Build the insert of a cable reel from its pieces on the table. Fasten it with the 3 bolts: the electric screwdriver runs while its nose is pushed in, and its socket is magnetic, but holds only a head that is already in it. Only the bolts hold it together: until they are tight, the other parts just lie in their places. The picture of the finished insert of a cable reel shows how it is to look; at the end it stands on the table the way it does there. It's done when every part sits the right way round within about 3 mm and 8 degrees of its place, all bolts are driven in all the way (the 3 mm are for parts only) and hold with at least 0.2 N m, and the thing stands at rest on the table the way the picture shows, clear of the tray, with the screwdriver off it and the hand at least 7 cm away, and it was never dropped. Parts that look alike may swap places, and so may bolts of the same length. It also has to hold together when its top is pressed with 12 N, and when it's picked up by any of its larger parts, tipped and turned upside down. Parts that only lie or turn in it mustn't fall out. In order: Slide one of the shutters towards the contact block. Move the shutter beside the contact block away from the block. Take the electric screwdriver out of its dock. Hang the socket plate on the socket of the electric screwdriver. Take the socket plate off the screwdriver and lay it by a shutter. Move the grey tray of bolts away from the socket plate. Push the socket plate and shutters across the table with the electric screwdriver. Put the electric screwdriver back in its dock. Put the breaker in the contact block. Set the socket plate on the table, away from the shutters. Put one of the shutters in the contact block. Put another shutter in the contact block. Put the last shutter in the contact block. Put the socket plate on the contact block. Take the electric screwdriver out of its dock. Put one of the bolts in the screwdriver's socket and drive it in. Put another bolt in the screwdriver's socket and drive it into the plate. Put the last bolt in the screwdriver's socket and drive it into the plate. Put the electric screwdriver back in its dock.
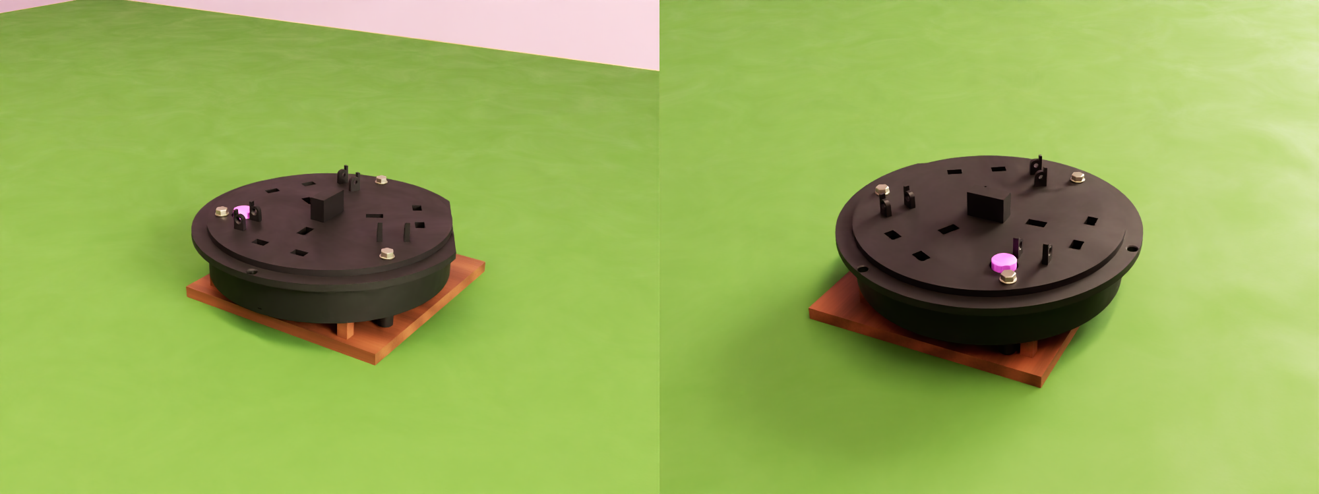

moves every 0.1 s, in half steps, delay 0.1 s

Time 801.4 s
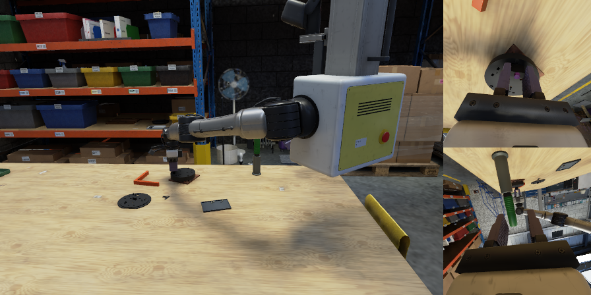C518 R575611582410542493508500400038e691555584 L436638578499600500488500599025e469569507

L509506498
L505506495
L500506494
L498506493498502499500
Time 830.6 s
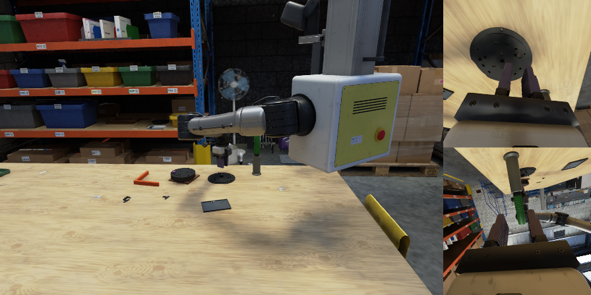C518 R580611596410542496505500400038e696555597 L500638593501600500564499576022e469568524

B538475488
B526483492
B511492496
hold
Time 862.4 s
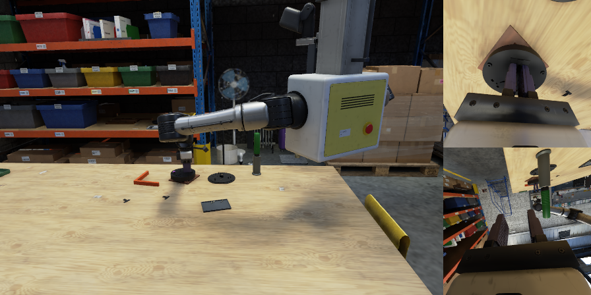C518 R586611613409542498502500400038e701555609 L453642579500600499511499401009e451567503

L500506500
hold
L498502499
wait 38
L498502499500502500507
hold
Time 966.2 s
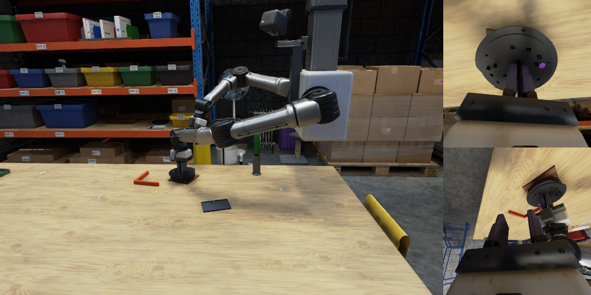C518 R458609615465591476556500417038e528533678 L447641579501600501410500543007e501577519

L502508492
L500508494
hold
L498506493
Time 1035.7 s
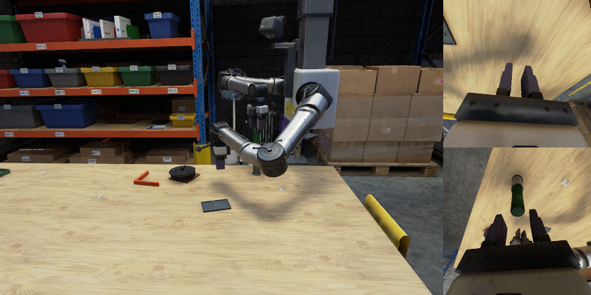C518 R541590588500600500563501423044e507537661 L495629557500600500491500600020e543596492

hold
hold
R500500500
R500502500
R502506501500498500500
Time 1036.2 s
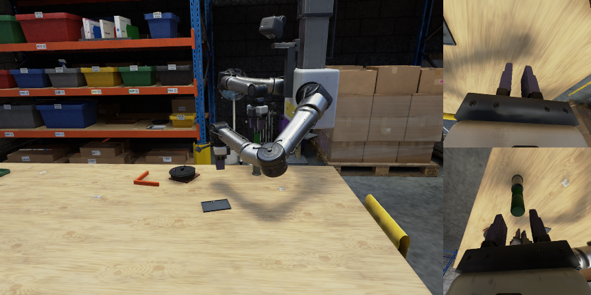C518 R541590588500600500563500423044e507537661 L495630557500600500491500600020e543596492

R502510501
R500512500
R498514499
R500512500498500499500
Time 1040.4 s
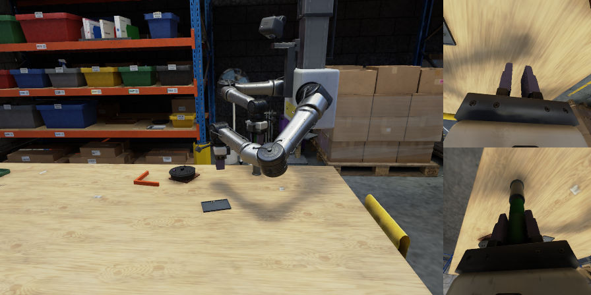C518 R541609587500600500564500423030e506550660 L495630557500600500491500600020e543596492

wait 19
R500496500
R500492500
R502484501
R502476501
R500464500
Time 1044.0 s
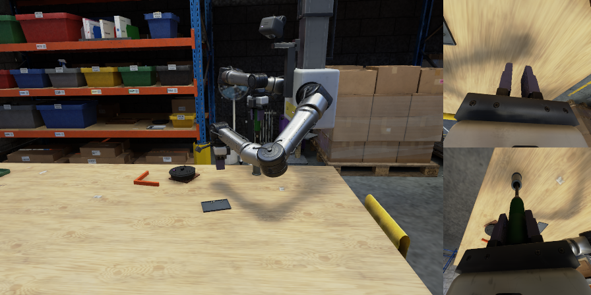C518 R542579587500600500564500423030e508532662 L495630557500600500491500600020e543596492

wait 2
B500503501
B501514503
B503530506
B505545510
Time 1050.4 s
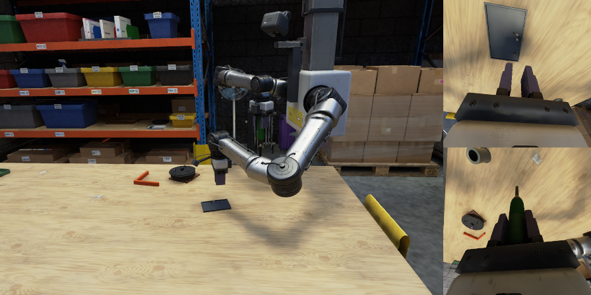C518 R541579548500600504562503421030e503527619 L494629516500600500486500599020e545596454

R517494492513530499500e521448468
R518490488517536498500e529440462
R517484482521546497500e537434456
R517478476524556496500e542434453
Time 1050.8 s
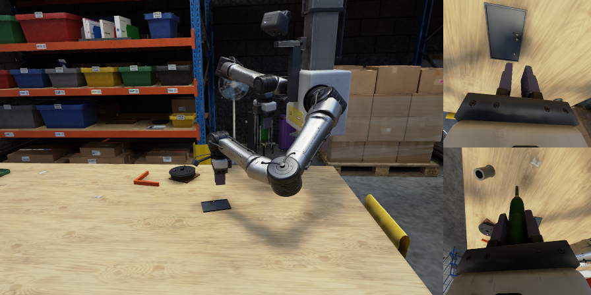C518 R544577546504599516539514409030e509515611 L494630516500600500486500599020e545596454

R514474471523562492500e541442457
R511470468523568490500e537454464
R505464464523574485500e533464470
R499458458522582481500e524474480
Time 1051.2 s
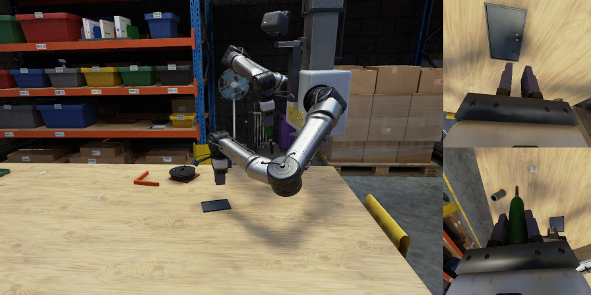C518 R547571539523594527492529405030e517505602 L494630516500600500486500599020e545596454

R489454449519590474500e513484489
R476450442517600469500e503492503
R461446436510610463500e495496519
R451448435503614459500e488496538
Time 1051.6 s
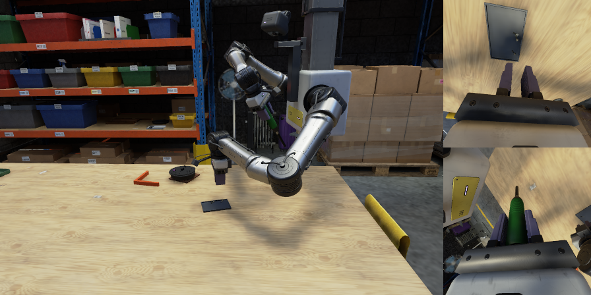C518 R542561527557582507440548436030e518503603 L494630516500600500486500599020e545596454

R447462442494608459500e485496550
R446478454489594462500e484496554
R443488464485582469500e486498552
R440492469482574474500e485502550
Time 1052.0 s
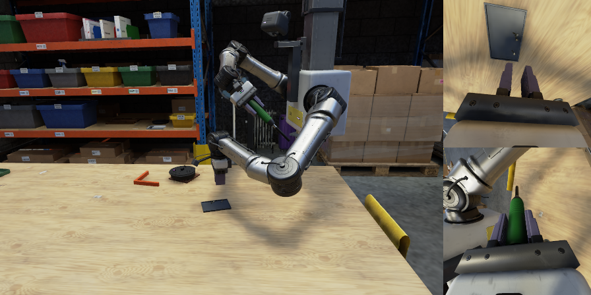C518 R531555516565562457426565483030e515502613 L494629516500600500486500599020e546596454

R436496475481566478500e483510547
R435500480481558485500
R435504487480552489500e481524540
R438504492482546491500
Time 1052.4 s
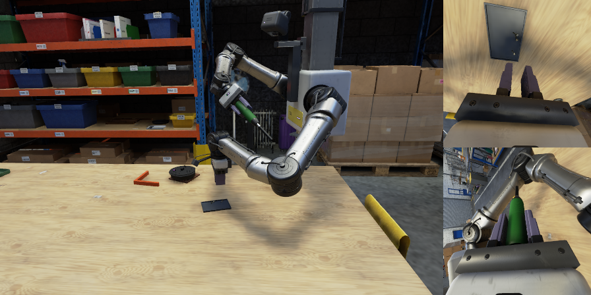C518 R517555511545547424432573505030e511505622 L494630516500600500486500599020e546596454

R443506497483540493500
R449506499485536494500e479534532
R454506502488530497500
R460504502490524497500
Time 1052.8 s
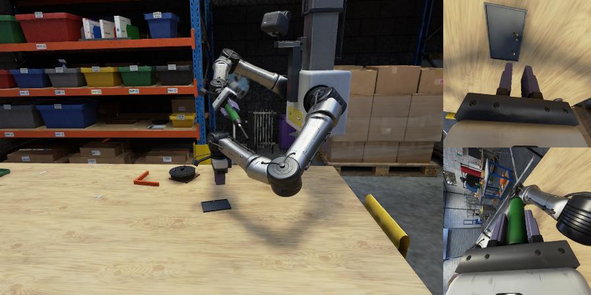C518 R505556511523537410439577516030e507511628 L494629516500600500486500599020e545596454

R468504502492520500500
R477504502494514500500
R485502502496508499500
R491500502496504499500
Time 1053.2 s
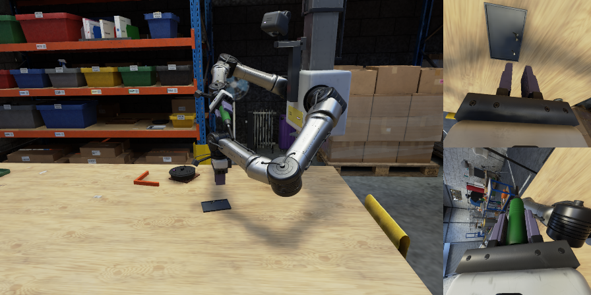C518 R500557511513533407441578519030e505517631 L494630516500600500486500599020e545596454

hold
hold
hold
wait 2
R498498499500502500500
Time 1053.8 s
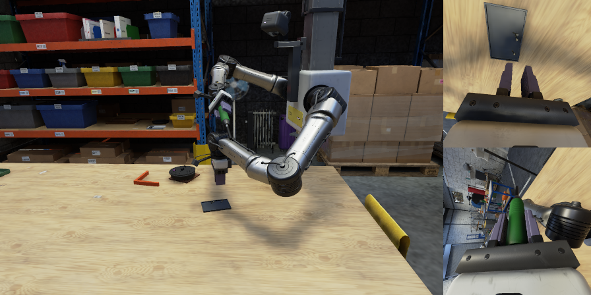C518 R499557511513532406441579519030e505517632 L494630516500600500486500599020e545596454

R492500500500506500500
R483500502502510501500
R467500506504518499500
R452500508508526500500
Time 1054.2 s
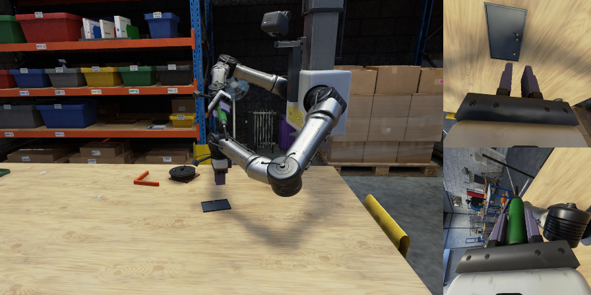C518 R496557512505534406443578525030e506516632 L494630516500600500486500599020e545596454

R441504513513534499500
R429504518515542498500
R417508525518550496500
R413510532518556496500e533446470
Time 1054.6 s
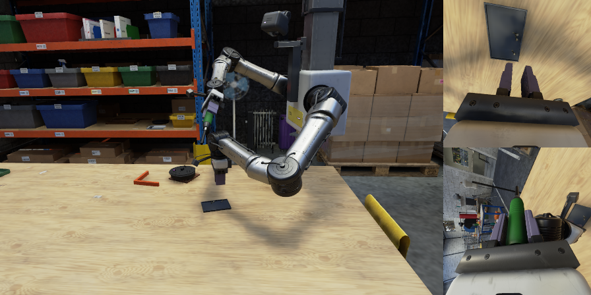C518 R481559516479545413456575549030e510505628 L494630516500600500486500599020e545596454

R417510540518556494500e535448464
R428512543517552492500e536452458
R438510539515548492500e535458454
R446510537513544491500e533468455
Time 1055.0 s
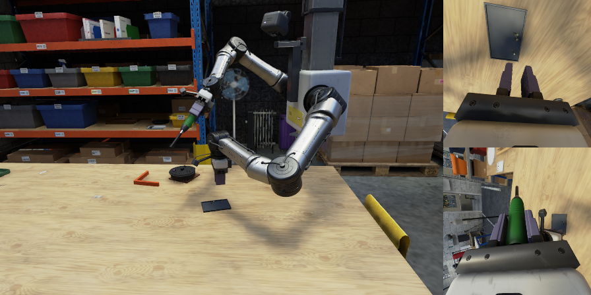C518 R465562524451556433483569570030e518495620 L494630516500600500486500599020e545596454

R455508536511540490500e525478461
R457510538511540490500e516490471
R455512544509544488500e503502482
R450514555510556484500e490516491
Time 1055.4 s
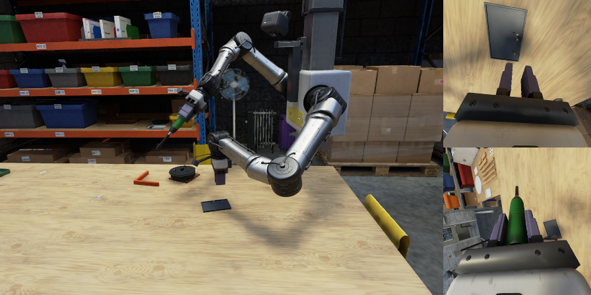C518 R456564533439565455512563577030e522493613 L494630516500600500486500599020e545596454

R447516567511566480500
R454520572509570475500e475534500
R461520575505572474500e469540506
R466522580501574473500e466546510
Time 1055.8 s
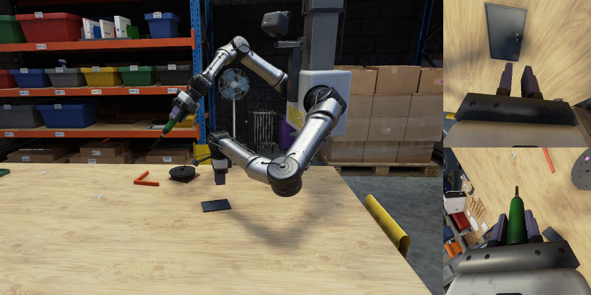C518 R446568548439579492558552562030e517499613 L494630516500600500486500599020e545596454

R471520585498578470500e465548513
R480522592492588467500
R490524601487598465500e467548530
R501522604480602468500
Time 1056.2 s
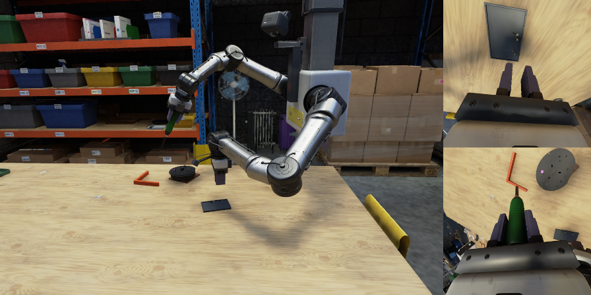C518 R442573567465591520594534510030e510509618 L494629516500600500486500599020e545596454

R510516594476594473500
R517508577477582479500
R521504561479568486500e498496562
R524500550480558490500
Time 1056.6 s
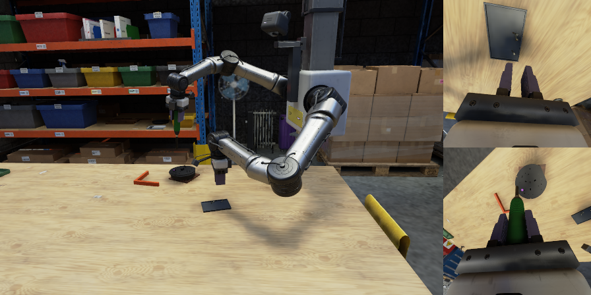C518 R446576584493598516584515449030e507512631 L494630516500600500486500599020e545596454

R524496542481550495500e510480556
R522494535483542495500
R519492528486534498500e514478541
R517492521488528499500
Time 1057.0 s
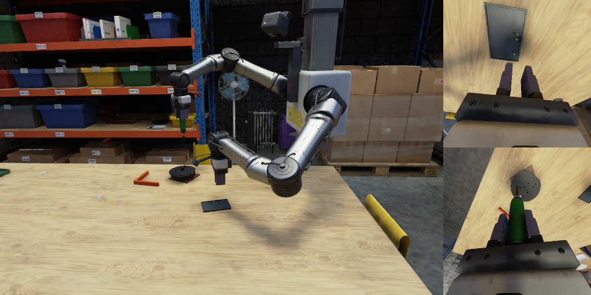C518 R450575592499600504564504423030e510508642 L494630516500600500486500599020e545597454

R515490514492520500500
R510494509494514498500
R505494505
hold
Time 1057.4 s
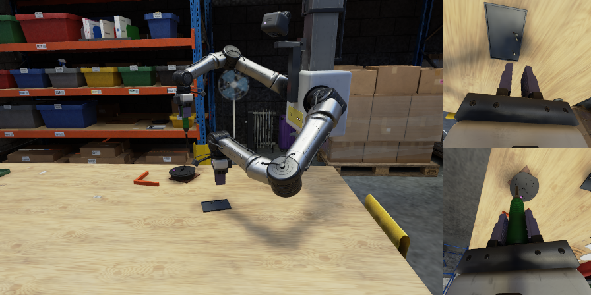C518 R453574594500600500555500416030e511506647 L494630516500600500486500599020e545597454

hold
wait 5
L498498499500500500489
L492490492
L486478484
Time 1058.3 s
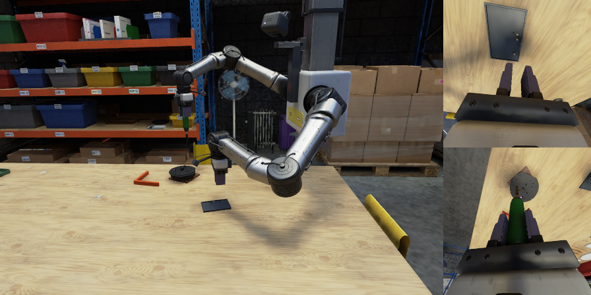C518 R453574594500600500555500416030e511506647 L494629516500600500486500599019e545596454

R498498499500502500500e496506507 L476464473e491468487
L470454467e487450480
Re495512511 L468450465
L473458468
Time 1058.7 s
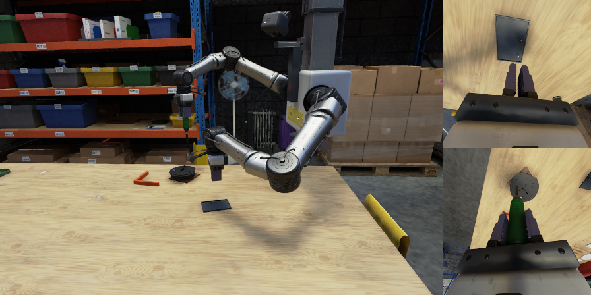C518 R453574594500600500554500416030e510508648 L489621510500600500486500599008e543588451

R499500502 L482470481
L490484491
hold
R500498500 L499500498
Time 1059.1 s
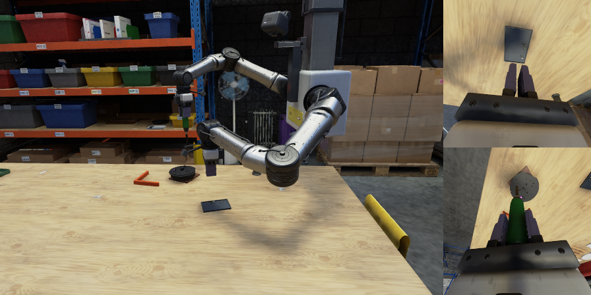C518 R453574594500600500554500416030e510509649 L485616507500600500486500599008e542585450

hold
L500500500
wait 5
R500498500
hold
hold
hold
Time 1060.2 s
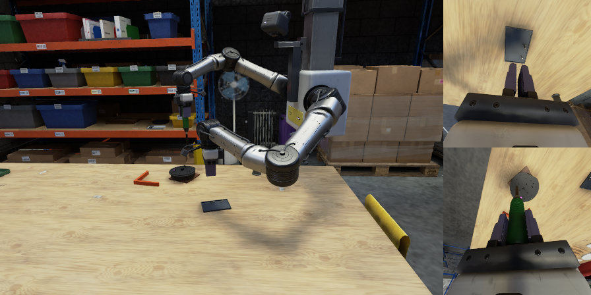C518 R453574594500600500554500416030e510508649 L485616506500600500486500599008e542585450

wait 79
L500500500500498500500
L500502500500490500500
L502504501500480500500e499488496
L501508502501466498500e498484493
L502510501501452498500
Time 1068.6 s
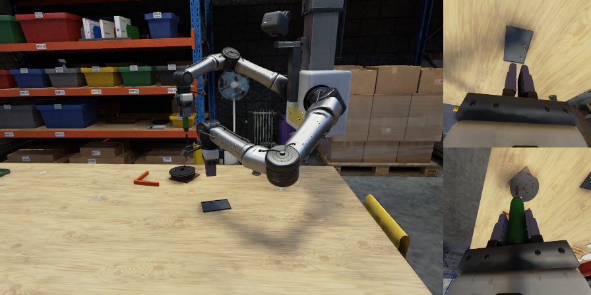C518 R453574594500600500554500416030e510508649 L486616507500600500475500597008e542584450

L503512503501438498500
L507514504502430499500
L507518504502428499500
L505518503502428499500
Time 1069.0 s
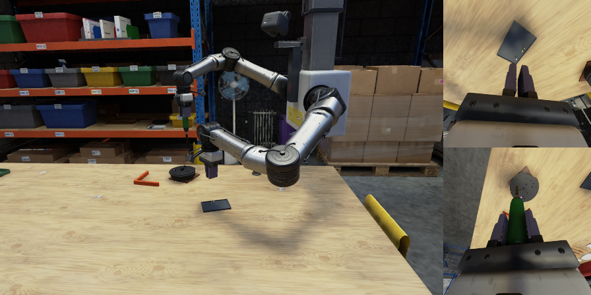C518 R453574594500600500554500416030e510509649 L487619507502600501434500576008e544587450

L503516505502426499500
L503518505502426499500
L503516503502426499500
L505518503502426499500
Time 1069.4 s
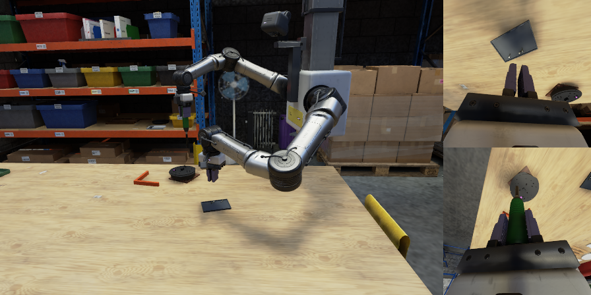C518 R453574594500600500554500416030e510509649 L487623508501600504405500531008e546591451

L505516503502428501500
L505516503502428501500
L505516503502426501500
L503518503502426501500
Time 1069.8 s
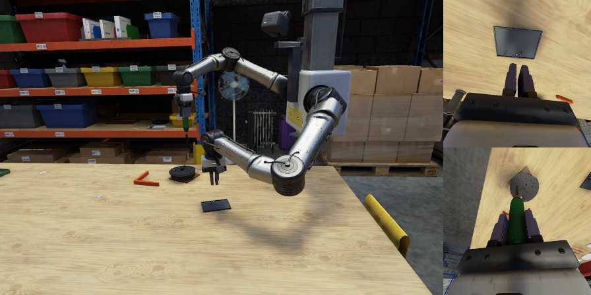C518 R453574594500600500554500416030e510509649 L488626509499600506403500477008e548596452

L503516503504426501500
L503516503502426501500
L503516503501428502500
L503516503501428502500
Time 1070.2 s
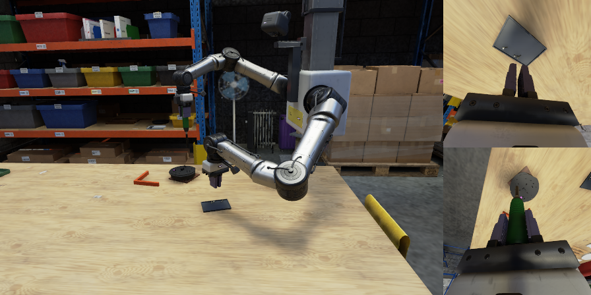C518 R453574594500600500554500416030e510509649 L489630509495600506429500430008e551601453

L503516503501426502500
L503516503501426502500
L503516503501426502500
L504516501499428502500
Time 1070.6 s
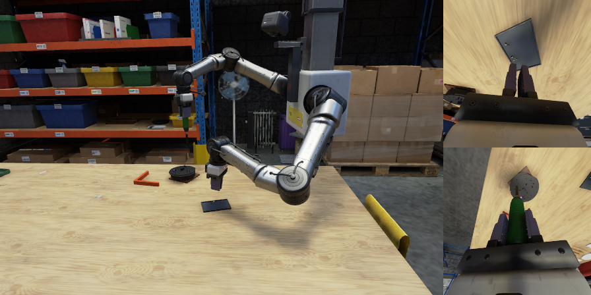C518 R453574594500600500554500416030e510509649 L490634510491600503475500403008e554607456

L504516501499428502500
L504516501499426504500e506512510
L504516501499426504500e502506507
L504516501499428502500e497500503
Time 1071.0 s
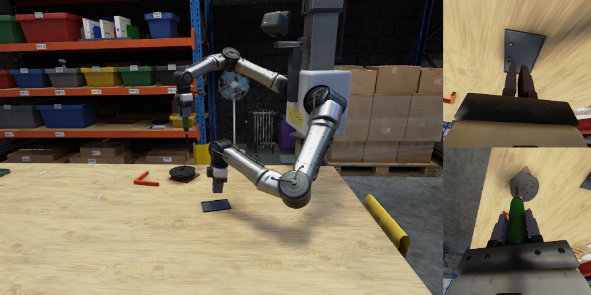C518 R453574594500600500554500416030e510508649 L491637510489599497529500404008e555610459

L505518503499430502500e497504505
L504518501499434502500e495500503
L504520501499446502500e498500501
L502522499498460501500
